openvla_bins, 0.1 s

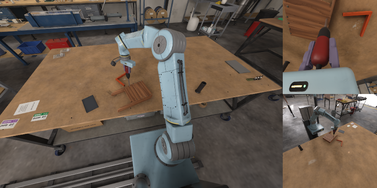R -117 -182 704, -5 66 75, -83 -45 34, 30. Base. Camera 676, 0 -61 -79

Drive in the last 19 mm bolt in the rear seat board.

128 128 128 128 128 128 0 128 128 128
